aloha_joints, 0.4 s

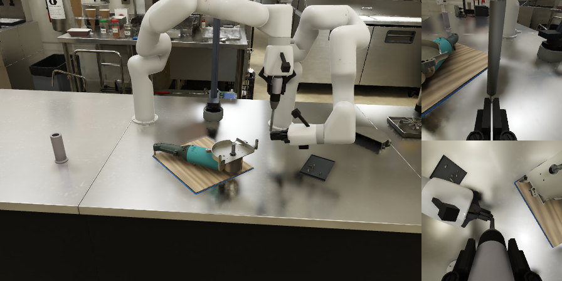R joints 49 29 27 74 -23 76 70, 331 240 283, 19 3 -98, 13 -99 -1, 38. L joints -26 24 1 136 47 90 -163, 336 265 88, -27 -94 -23, -96 26 5, 2. Camera 1468 48 674, -88 -3 -48, -5 100 3
[-0.461, 0.424, 0.009, 2.381, 0.812, 1.569, -2.838, 0.02, 0.859, 0.505, 0.465, 1.284, -0.403, 1.327, 1.217, 0.42]

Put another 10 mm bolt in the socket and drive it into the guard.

[-0.462, 0.424, 0.010, 2.380, 0.812, 1.574, -2.838, 0.00, 0.953, 0.578, 0.385, 1.136, -0.393, 1.464, 1.598, 0.00]
